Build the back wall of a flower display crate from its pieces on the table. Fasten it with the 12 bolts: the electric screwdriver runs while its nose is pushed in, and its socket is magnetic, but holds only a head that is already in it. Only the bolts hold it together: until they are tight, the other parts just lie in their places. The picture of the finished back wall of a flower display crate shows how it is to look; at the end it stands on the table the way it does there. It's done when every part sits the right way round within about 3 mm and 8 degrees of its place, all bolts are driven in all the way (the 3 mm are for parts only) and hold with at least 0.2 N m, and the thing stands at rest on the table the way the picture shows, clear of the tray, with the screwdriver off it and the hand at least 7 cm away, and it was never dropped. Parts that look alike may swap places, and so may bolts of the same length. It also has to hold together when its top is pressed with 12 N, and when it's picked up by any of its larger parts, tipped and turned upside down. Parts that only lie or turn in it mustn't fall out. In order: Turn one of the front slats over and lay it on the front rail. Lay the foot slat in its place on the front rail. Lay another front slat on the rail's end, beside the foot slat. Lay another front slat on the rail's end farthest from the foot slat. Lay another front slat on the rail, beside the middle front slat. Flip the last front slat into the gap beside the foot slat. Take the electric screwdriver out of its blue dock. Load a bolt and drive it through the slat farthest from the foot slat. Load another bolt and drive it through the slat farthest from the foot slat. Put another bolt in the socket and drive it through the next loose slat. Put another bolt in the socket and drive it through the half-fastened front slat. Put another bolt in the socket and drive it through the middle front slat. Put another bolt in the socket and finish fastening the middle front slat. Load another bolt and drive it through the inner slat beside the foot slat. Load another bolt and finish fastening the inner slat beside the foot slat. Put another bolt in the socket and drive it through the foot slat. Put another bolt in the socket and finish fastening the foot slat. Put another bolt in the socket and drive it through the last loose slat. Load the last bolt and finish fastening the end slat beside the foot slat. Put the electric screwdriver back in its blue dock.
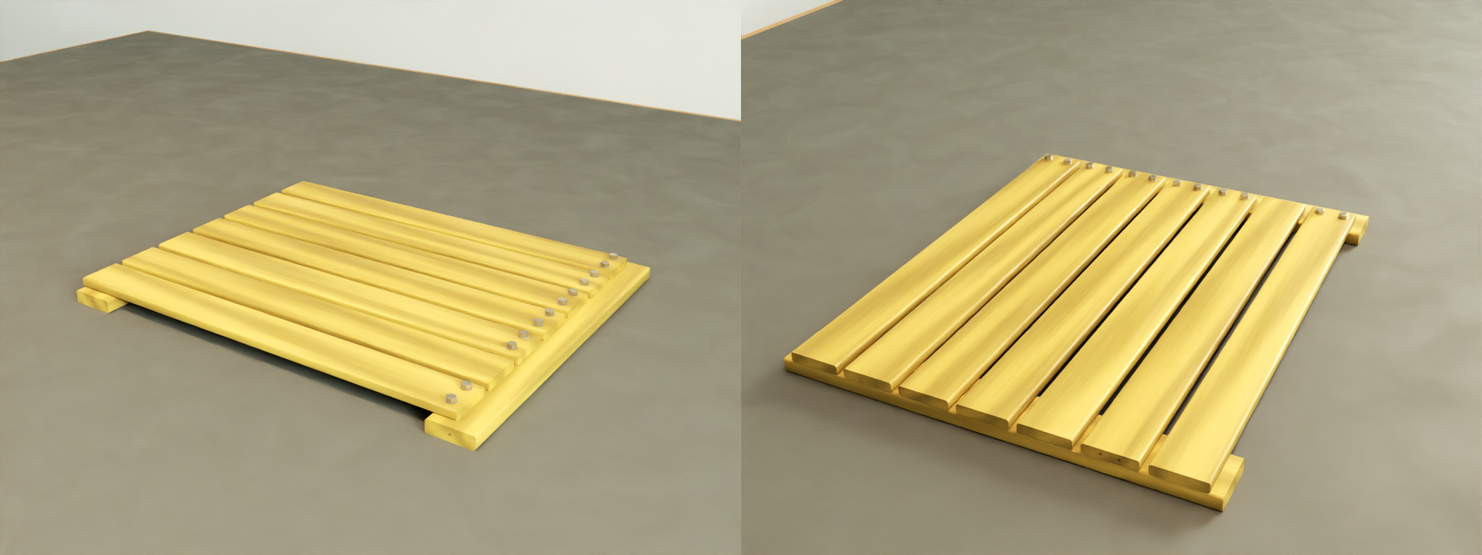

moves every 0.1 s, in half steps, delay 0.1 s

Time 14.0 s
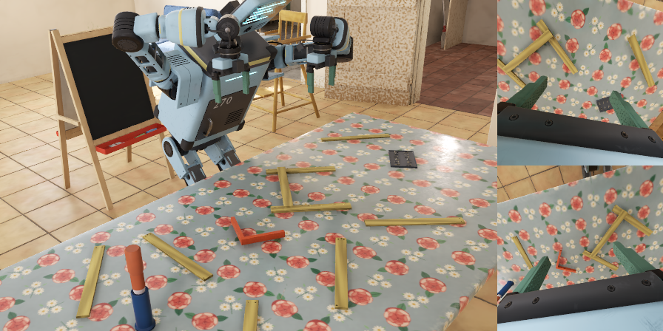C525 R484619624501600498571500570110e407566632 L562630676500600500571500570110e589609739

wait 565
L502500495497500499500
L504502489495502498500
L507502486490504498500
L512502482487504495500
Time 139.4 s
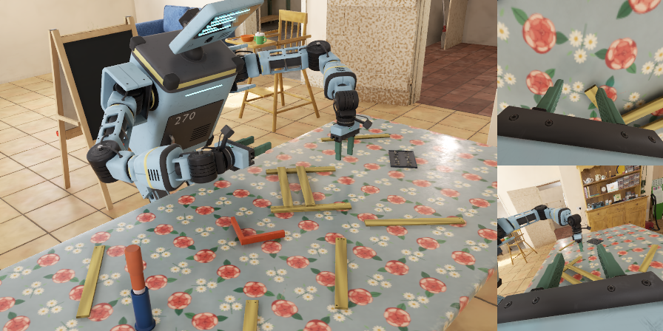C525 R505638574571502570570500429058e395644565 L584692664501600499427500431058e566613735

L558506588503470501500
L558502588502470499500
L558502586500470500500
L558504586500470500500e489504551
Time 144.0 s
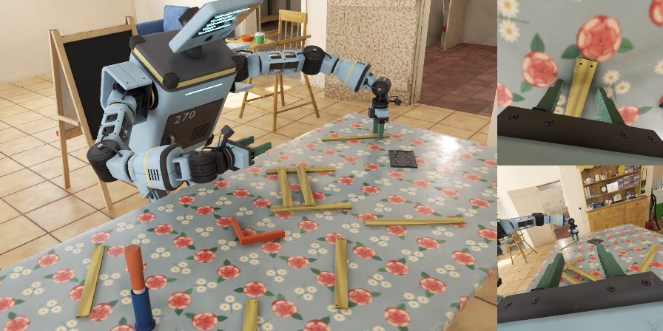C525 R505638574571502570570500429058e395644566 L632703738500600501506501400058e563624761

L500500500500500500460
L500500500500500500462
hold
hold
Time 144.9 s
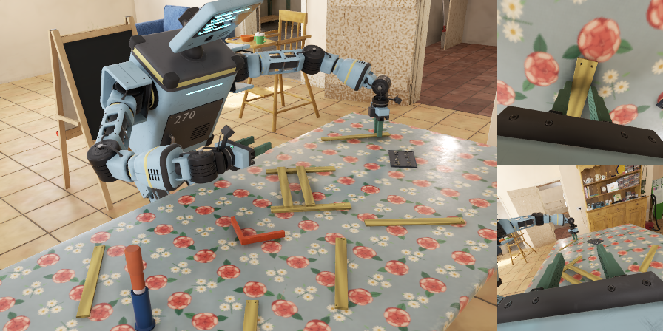C525 R505638574571502570570500429058e395644566 L632700738500600501506501400030e562623762

L485466472498510501500
L475474454500516500500
L464484433500524500500
L456490419500530500500
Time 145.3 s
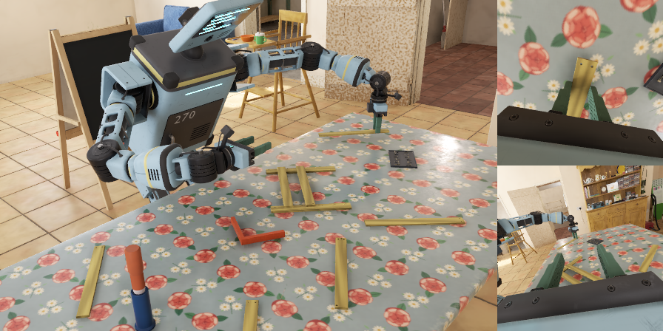C525 R505638574571502570570500429058e395644566 L627695728501600500494500400030e561620765

L452494412499530503500
L451498408499532503500e507486477
L451500408500532500500
L452496410500532500500
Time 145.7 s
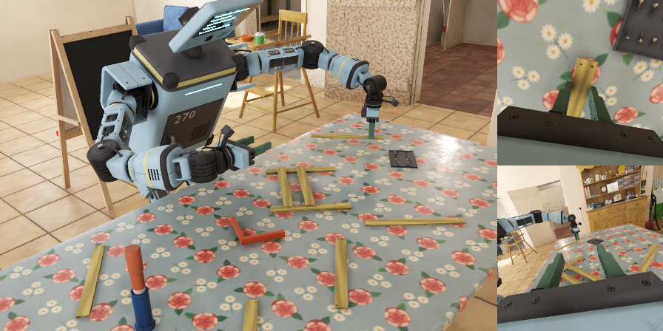C525 R505638574571502570570500429058e395644566 L616694708501600500471501404030e563618760

L451496408498532501500
L453498407498532501500
L453498409500532500500e511488449
L450498411500532500500
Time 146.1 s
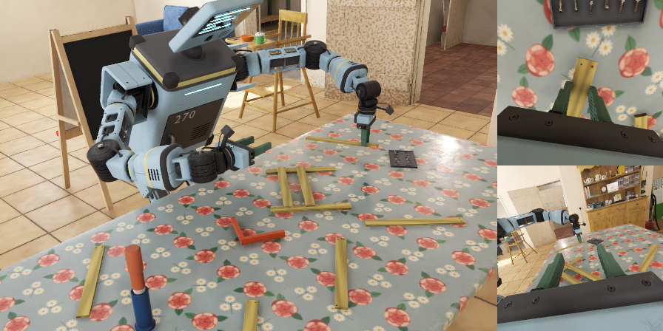C525 R505638574571502570570500429058e395644566 L606693688501600500449500414030e565616751

L450496411500532500500
L450498411500532500500
L452498410500532500500e503492433
Re501502497 L451498408498532501500
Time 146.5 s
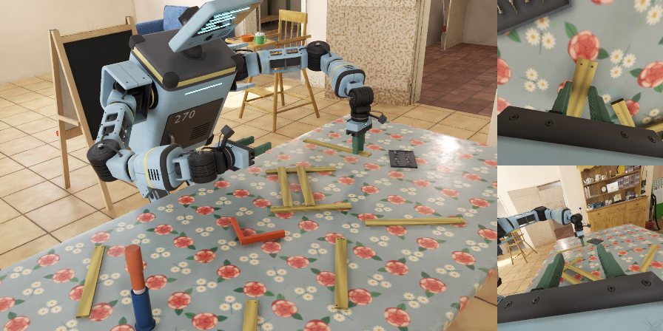C525 R505638574571502570570500429058e395643566 L595693669501600500429501429030e567615738

L451498408498532501500e498496426
Re499506498 L451500413500530500500
L452488405497530499500e490490422
Re501508497 L448502411501532502500
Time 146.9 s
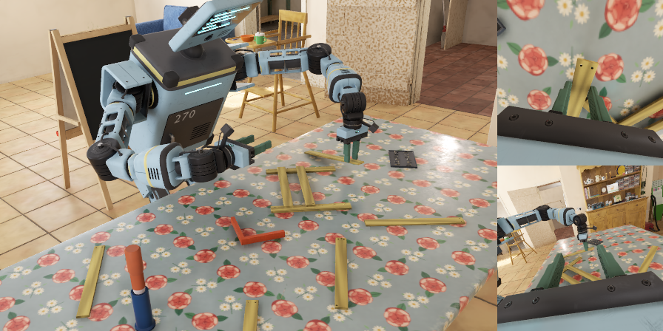C525 R505638574571502570570501429058e395643566 L583693649500600500415500448030e565615721

L452492405499532498500e482500419
L449504413502532499500
L453492409497532499500
L452500412500532500500
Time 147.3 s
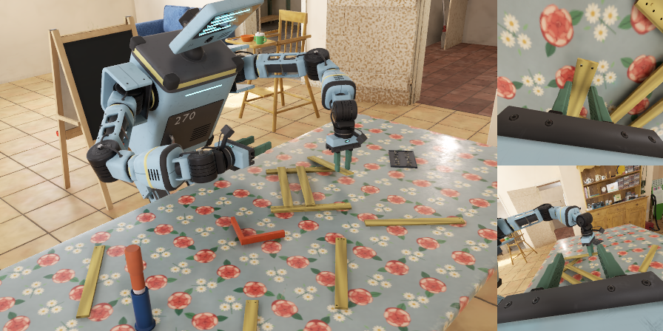C525 R505638574571502570570500429058e395644565 L573691629501600499404500470030e561616703

L454500411500530500500
L453500414500530500500
L460506428497526499500
L471512445497520499500
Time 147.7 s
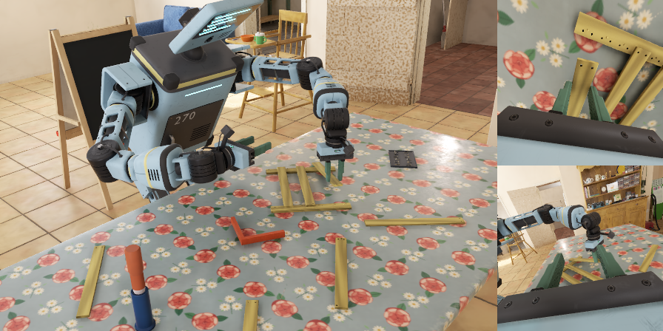C525 R505638574571502570570500429058e395644565 L562692611500600499400500492030e551620686

L484520468500512500500
L493524484
L499520494
L499514498
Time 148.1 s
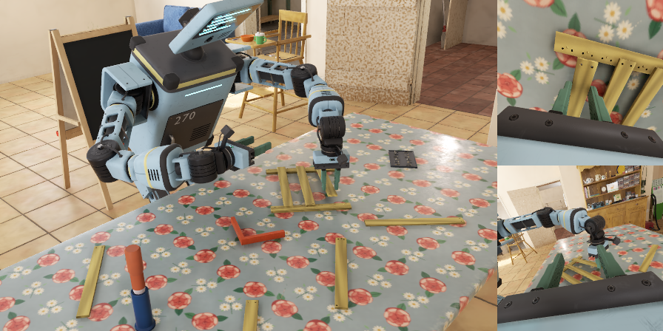C525 R505638574571502570570500429058e395644565 L560696606500600499400500498030e547624681

L500508500
hold
hold
hold
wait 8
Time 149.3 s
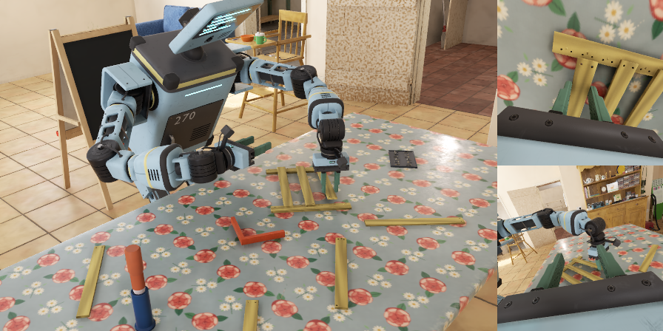C525 R505638574571502570570500429058e395644565 L560697606500600499400500497030e547624681

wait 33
L501500497
L500502496
L499504494
L499504492502500499500
L500504491
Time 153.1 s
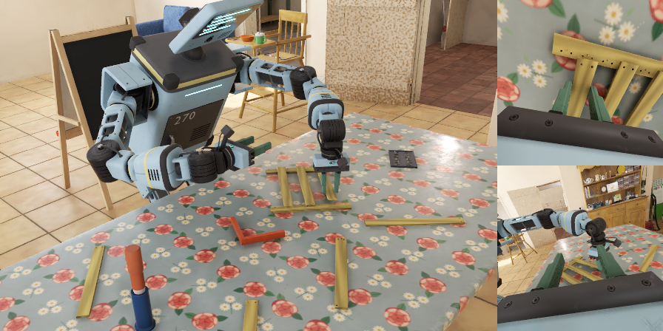C525 R505638574571502570570500429058e395644565 L560698605500600499400500497030e546625679

L499506492502500499500
L499504494
L500502496
hold
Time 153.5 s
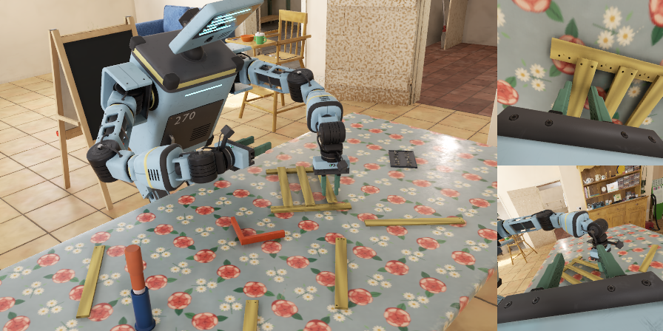C525 R505638574571502570570500429058e395644565 L560699604501600500400501497030e544627677

hold
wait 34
L500502500
L500504500
L500506500
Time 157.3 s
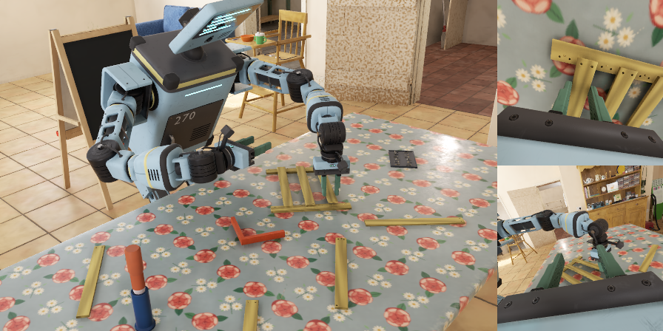C525 R505638574571502570570500429058e395644565 L560699604501600500400501497030e543627677

L500506500
L500506500
L500506500
L500506500
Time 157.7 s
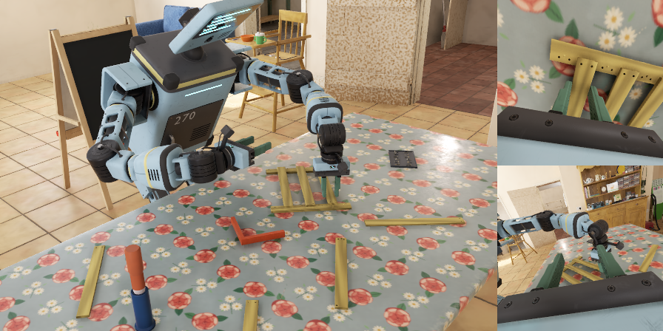C525 R505638574571502570570500429058e395644565 L560700604501600500400501497030e543627677

L500504500
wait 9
L500502500500500500515
L500502500500500500507
hold
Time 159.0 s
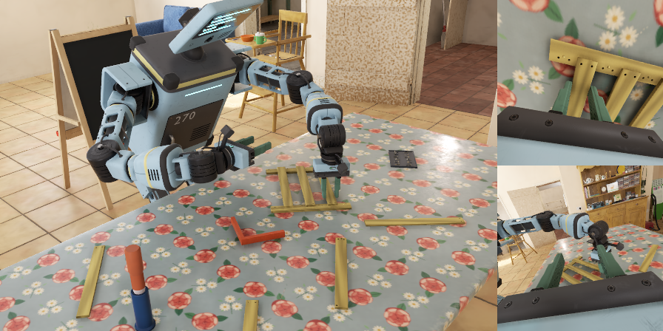C525 R505638574571502570570500429058e395644565 L560701604501600500400501497030e543628677

hold
hold
hold
L500496500
L500490500
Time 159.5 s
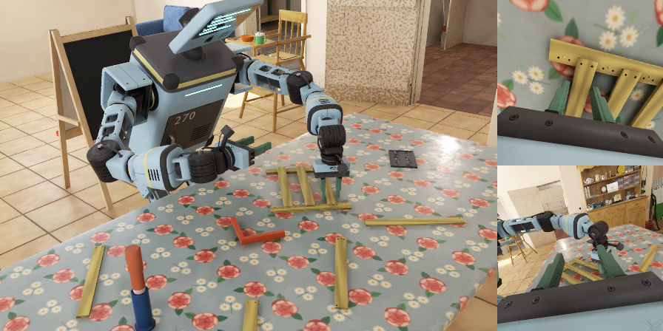C525 R505638574571502570570500429058e395644565 L560701604501600500400501497037e543628677

L500482500
L500472500
L500464500
L500462500
